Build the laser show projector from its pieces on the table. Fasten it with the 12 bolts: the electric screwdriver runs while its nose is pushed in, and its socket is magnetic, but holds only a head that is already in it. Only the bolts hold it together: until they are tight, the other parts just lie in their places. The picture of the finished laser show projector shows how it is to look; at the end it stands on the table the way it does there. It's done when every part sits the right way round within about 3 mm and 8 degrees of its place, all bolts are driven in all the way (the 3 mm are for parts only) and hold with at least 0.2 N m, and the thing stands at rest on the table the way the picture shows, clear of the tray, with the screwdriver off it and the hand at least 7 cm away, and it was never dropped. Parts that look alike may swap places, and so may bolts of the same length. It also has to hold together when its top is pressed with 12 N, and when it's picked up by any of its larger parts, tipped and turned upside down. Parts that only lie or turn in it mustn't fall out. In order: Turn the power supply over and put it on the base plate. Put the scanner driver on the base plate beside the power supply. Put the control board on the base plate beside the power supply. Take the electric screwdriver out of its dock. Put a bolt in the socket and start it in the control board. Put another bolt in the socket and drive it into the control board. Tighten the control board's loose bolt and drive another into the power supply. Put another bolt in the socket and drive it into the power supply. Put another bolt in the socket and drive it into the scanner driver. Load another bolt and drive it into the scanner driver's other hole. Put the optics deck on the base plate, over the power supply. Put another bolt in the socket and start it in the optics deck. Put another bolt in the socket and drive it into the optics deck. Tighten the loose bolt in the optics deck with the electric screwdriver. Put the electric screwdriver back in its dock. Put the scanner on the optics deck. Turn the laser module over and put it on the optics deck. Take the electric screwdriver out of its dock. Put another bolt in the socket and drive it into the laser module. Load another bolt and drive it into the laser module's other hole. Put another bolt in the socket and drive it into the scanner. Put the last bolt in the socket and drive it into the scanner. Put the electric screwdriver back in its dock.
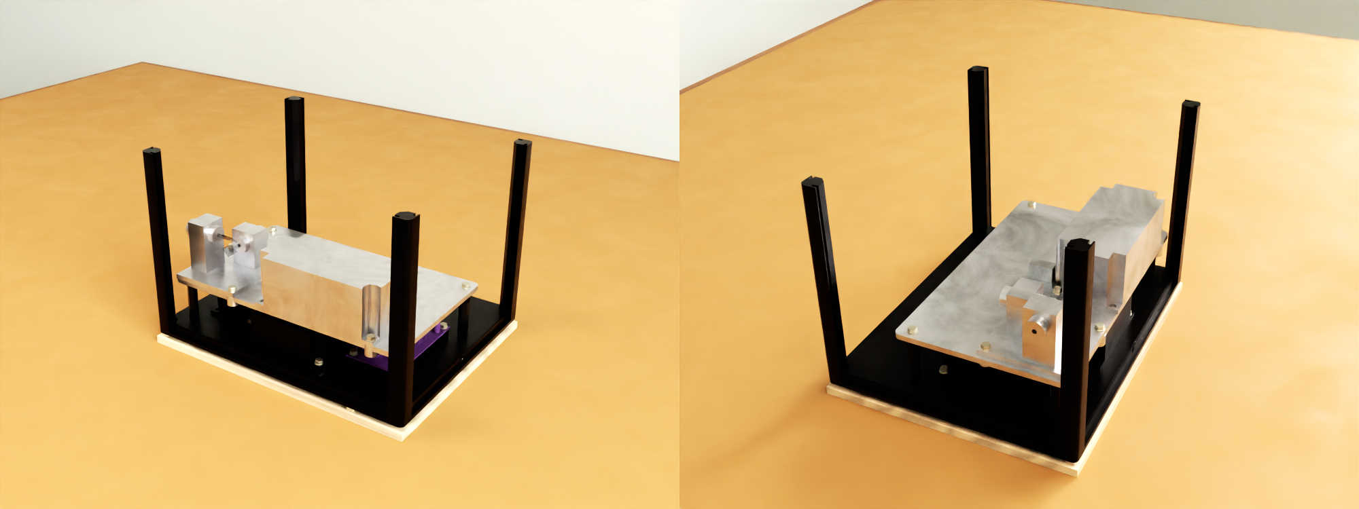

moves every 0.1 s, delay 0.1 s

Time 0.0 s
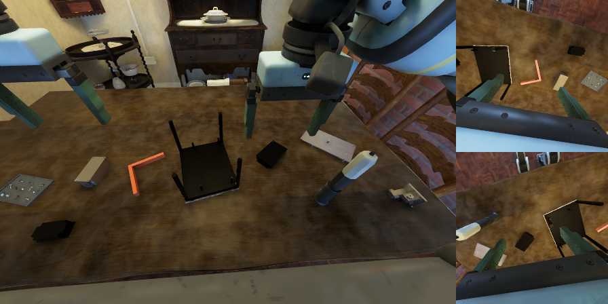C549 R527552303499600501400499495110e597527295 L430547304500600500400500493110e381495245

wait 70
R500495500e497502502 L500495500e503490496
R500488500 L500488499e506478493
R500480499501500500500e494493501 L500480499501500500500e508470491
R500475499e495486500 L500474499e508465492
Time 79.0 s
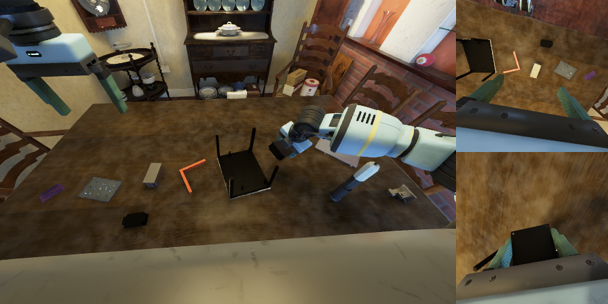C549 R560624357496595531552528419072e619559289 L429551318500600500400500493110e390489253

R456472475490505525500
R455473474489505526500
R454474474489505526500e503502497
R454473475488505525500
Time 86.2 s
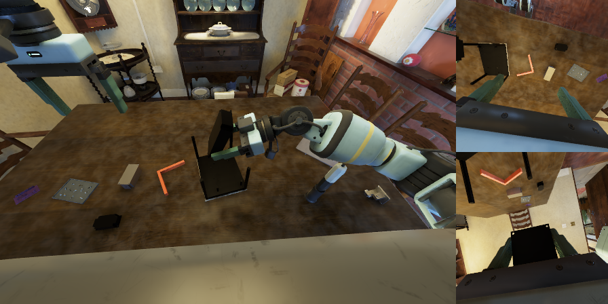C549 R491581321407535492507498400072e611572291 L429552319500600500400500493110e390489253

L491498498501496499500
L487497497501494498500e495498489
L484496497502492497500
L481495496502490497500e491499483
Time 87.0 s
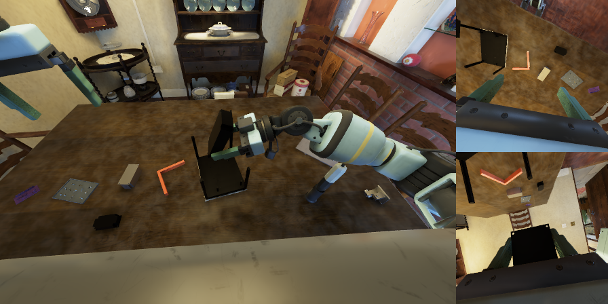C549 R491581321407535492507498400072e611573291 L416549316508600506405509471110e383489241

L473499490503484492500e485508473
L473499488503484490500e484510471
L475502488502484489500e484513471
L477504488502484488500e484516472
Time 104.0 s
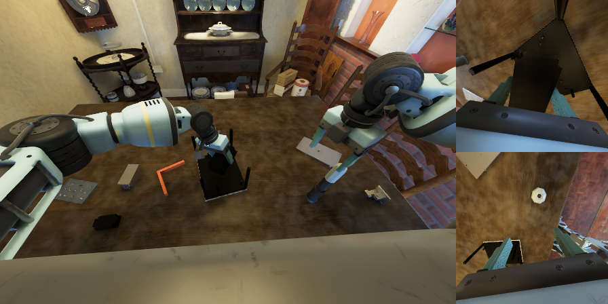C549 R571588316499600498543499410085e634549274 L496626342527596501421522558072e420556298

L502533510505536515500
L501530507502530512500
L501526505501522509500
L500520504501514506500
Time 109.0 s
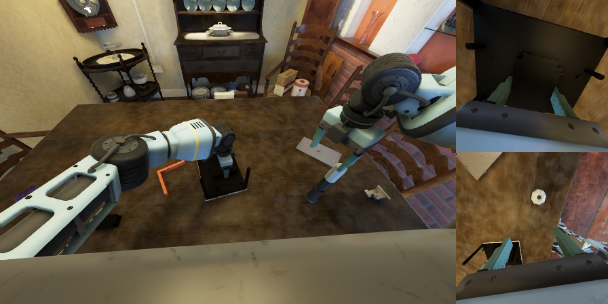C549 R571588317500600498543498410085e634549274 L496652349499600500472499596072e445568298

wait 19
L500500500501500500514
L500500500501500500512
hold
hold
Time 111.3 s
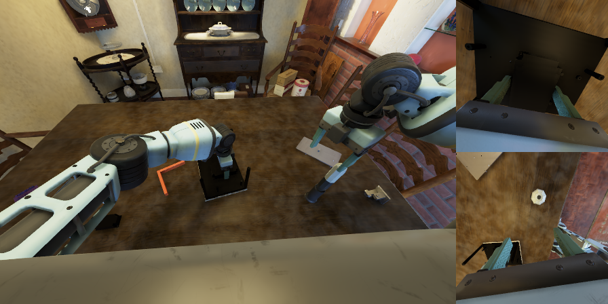C549 R571588317500600498543498410085e634549274 L496652349499600501472499596084e445568298

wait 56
L500499500
L500497500
L500494501
L500491501
L499487500e496489503
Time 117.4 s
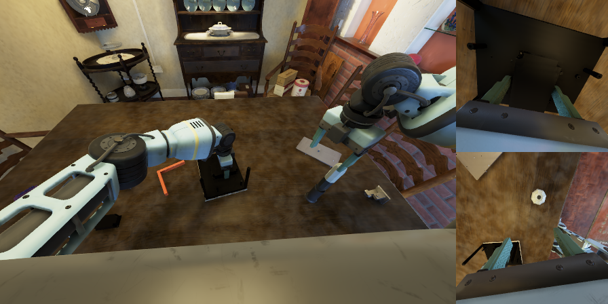C549 R571588317500600498543498410085e634549274 L496650349499600501472499596084e444567298

L499482499
L498479498
L495478496499498500500
L491478494499495500500
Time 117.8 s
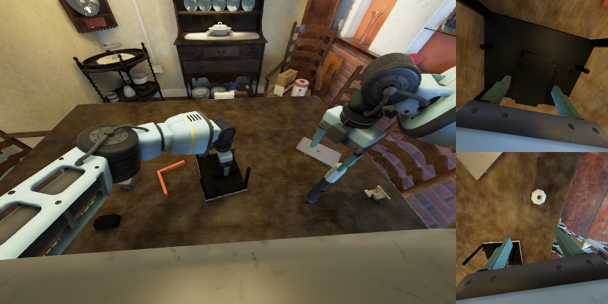C549 R571588317500600498543498410085e634549274 L496643348499600501472498596084e441562299

L485479491500493500500
L478482486500491500500e467482500
L469486481500487500500
L463490478499485499500
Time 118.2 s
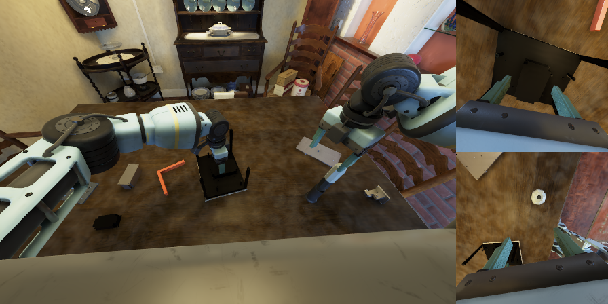C549 R571588317500600498543498410085e634549274 L489634344499600501462498593084e430555300

L457492475499483499500
L455494474499481500500e452488485
L455495475499481500500
L456495475500481500505
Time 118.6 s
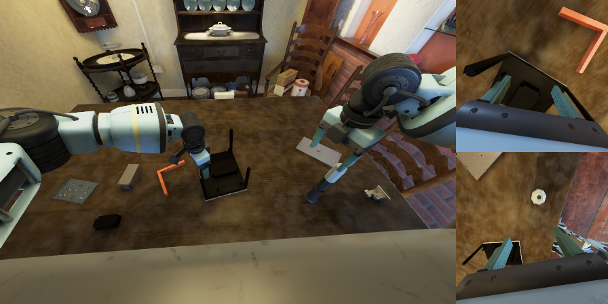C549 R571588317500600498543498410085e634549274 L471630334499600501440499580084e409550295

L456497473499481500500
L457498473499481500504e460494475
L457503472499481500500
L456507473499481500505
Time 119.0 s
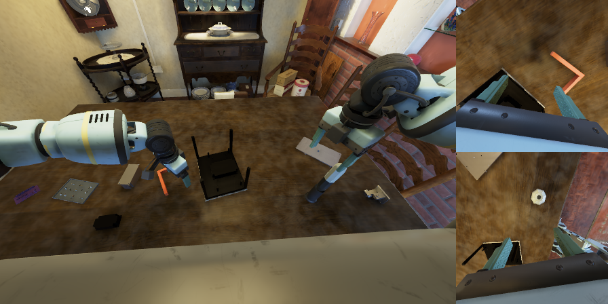C549 R571588317500600498543498410085e634549274 L452629322499600501420499560093e390547284

L457509476500482500500
L457513477500482501504
L457515476499481501500e473503465
L458516476499481500504
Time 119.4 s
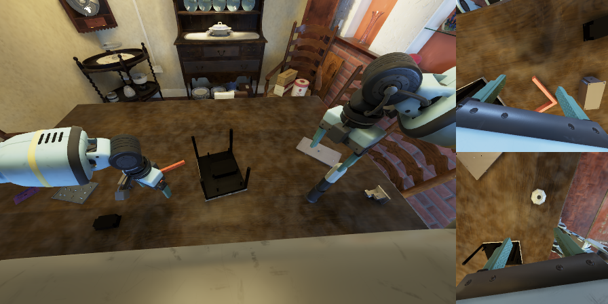C549 R571588317500600498543498410085e634549274 L433633311499600501406499535102e375549269

L457517476500481500500
L457518474500482500500
L460514477500484500500
L466512480500486500500
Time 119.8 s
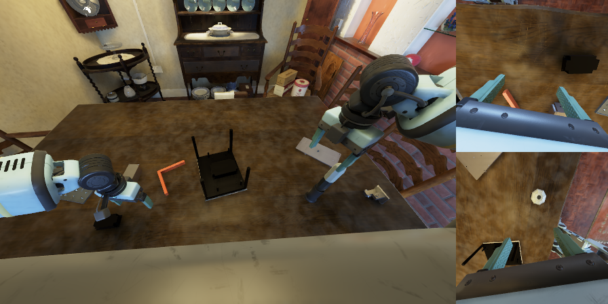C549 R571589317500600498543498410085e634549274 L415640300499600500400499507106e364552253

L474509485500488500500
L481507489500491500500
L487504494500495500500
L492502496500497501500
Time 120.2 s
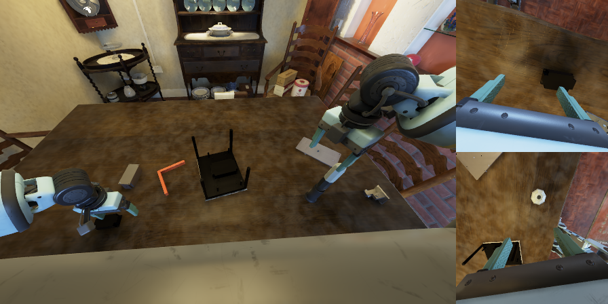C549 R571588317500600498543498410085e634549274 L402645293500600500401500488106e360552241

hold
hold
hold
hold
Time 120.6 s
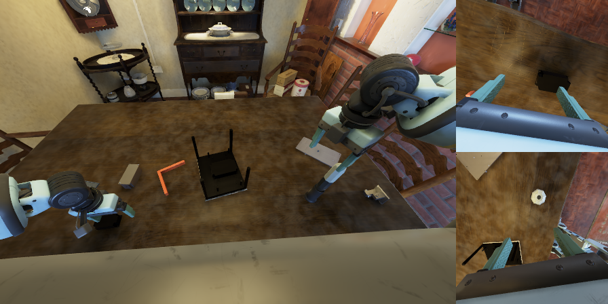C549 R571588317500600498543498410085e634549274 L400645292499600500401499486106e359552239

B500501500
B500506500
B500514500
B500522500
B501526500
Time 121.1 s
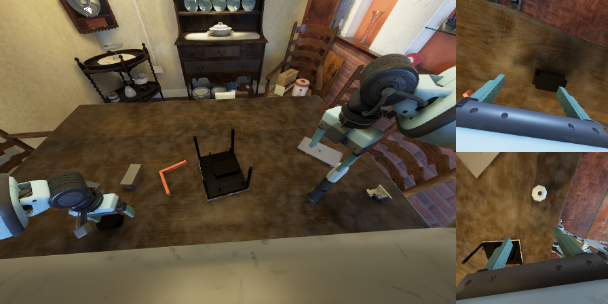C549 R571589317499600498543498410085e634549275 L400645292499600500401499486106e360552239

B501524500
B500518500
B500509500
hold
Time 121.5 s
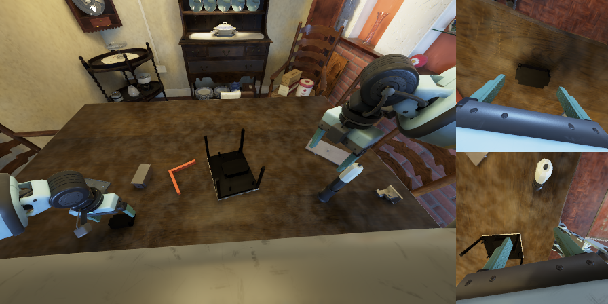C549 R572588317500600498543498410085e635549274 L401645292499600500401499486106e361552239

hold
hold
hold
hold
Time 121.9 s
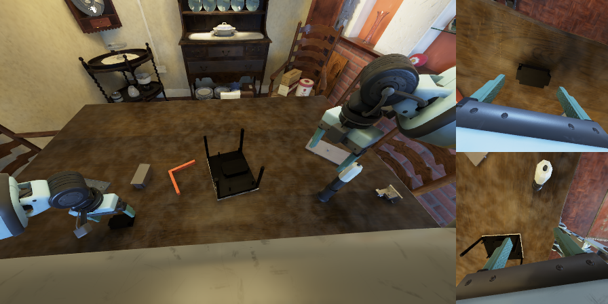C549 R571588317500600498543498410085e633549274 L400645292499600500401499486106e359552239

hold
hold
hold
hold
hold
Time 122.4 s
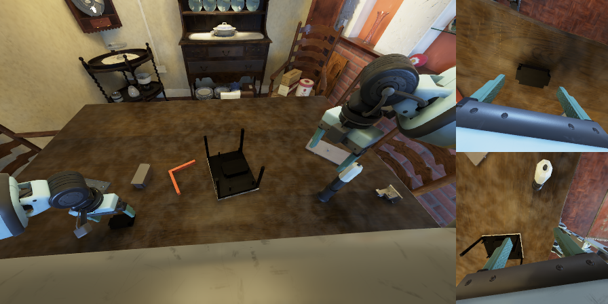C549 R571588317500600498543498410085e634549274 L400645292499600500401499486106e359552239

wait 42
L500502500500500500487
L500506500
L500512499500500500487
L500518498
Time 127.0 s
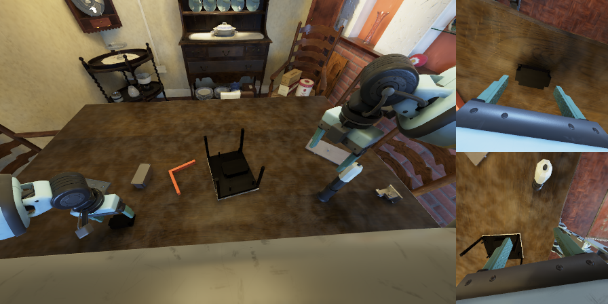C549 R571588317500600498543498410085e634549274 L400647292499600500401499486092e360553240

L500521498500499499500
L500520499
L499516500
L500510500
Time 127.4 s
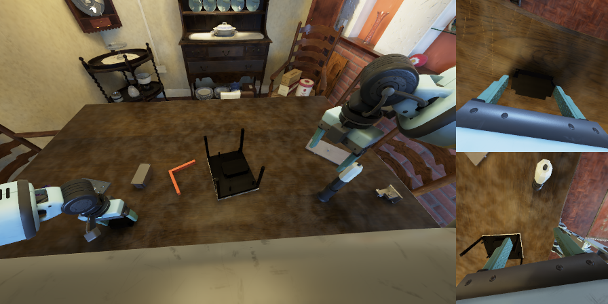C549 R571588317500600498543498410085e634549274 L400655292500600500401500485092e361556242

L500505500
hold
hold
L500500500500500500460
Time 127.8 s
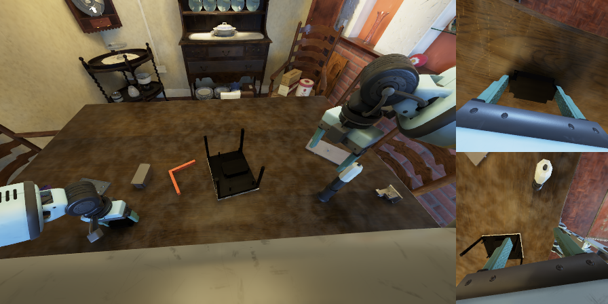C549 R571588317500600498543498410085e634549274 L400658292500600500401500485092e361557243

L500500500500500500460
L500500500500500500460
L500500500500500500460
L500500500500500500490
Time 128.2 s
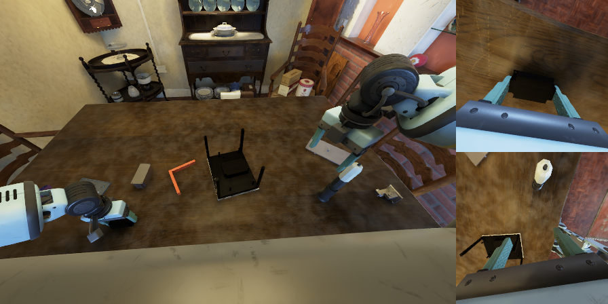C549 R571588317500600498543498410085e634549274 L400658292500600500401500485080e361557243

L500500500500500500490
L500500500500500500490
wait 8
L500498500
L500496500
L500492500
L500487499
L500484499
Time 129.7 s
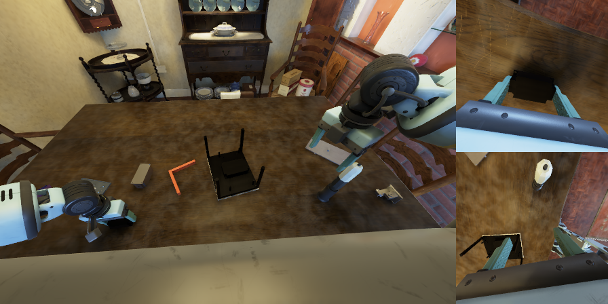C549 R571588317500600498543498410085e634549274 L400655291500600500401500485080e361556242

L500484500
L500487501
L500491501
L499495500
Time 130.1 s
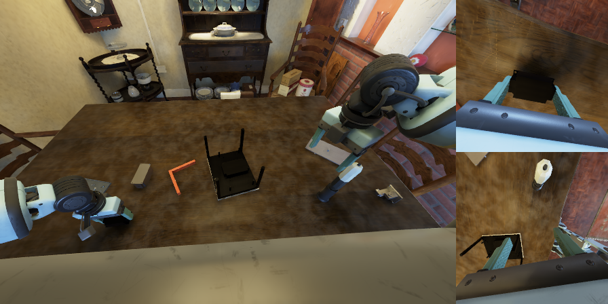C549 R571588317500600498543498410085e634549274 L400649292500600500401500485080e360554240

hold
hold
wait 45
L501499500
L503499502500502500500
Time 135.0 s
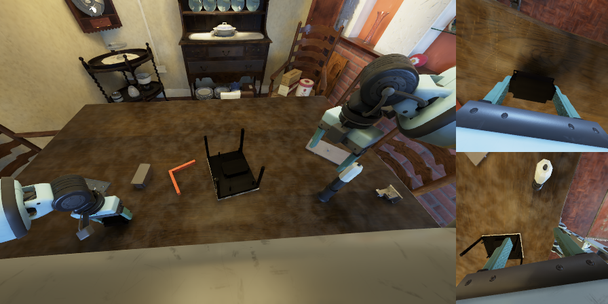C549 R571588317500600498543498410085e634549274 L400649291500600500401500485080e360554239

L506498506500505500500
L510496511500510500500
L516495516500515500500e507498522
L523495522500521500500
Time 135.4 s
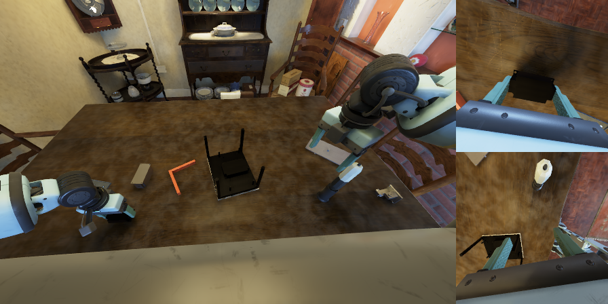C549 R571588317500600498543498410085e634549274 L403648295500600500400500496080e361554242

L528494527500526500500
L533493531500530500500
L536493534500533500500
L539493537500534500500e529498544
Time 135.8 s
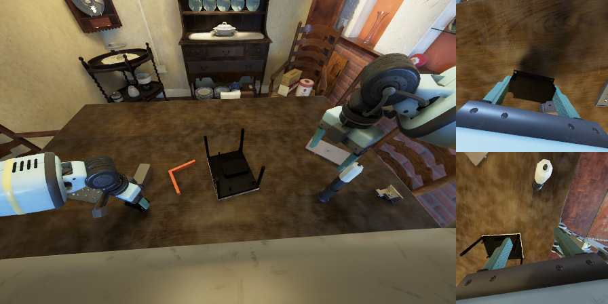C549 R571588317500600498543498410085e634549274 L416645307500600500407500536080e367554257

L540492539501534500500
L540493538501535500500
L541496535500535500500
L541495532500535500500e538499534
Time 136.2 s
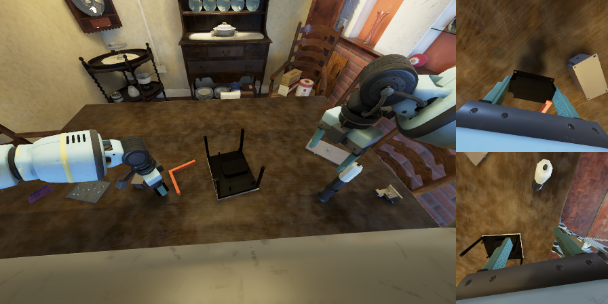C549 R571589317500600498543498410085e634549275 L434643324499600500438500578080e380554275

L541493528501535500500
L543492522501535500500
L547492517500534500500
L550493510500534500500e539500520
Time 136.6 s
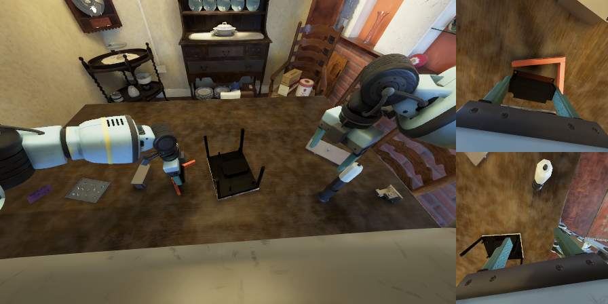C549 R571588317500600498543498410085e634549274 L453640335500600500486500599080e396554288

L552495503500535500500
L553495499501535500500
L555495497501535500500e541500513
L553492496500534500500
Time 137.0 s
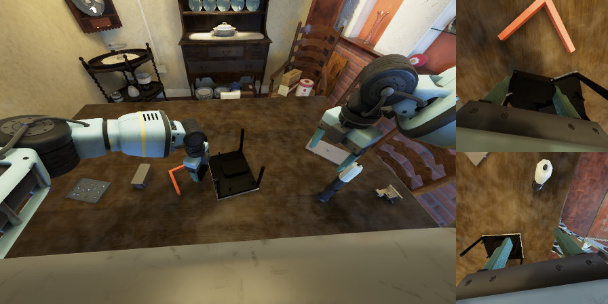C549 R571589317500600498543498410085e634549275 L476638337500600500538500593080e413555296

L552491496500534500500
L550493496500534499500
L549496496500533500500e542501504
L544502496500528500500
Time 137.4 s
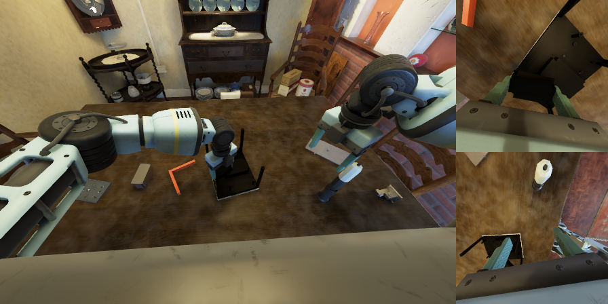C549 R571589317500600498543498410085e634549275 L499635335500600500579500562080e431556300

L537509496500524500500
L527515497500518499500
L518519499501513499500
L510520500501508500500
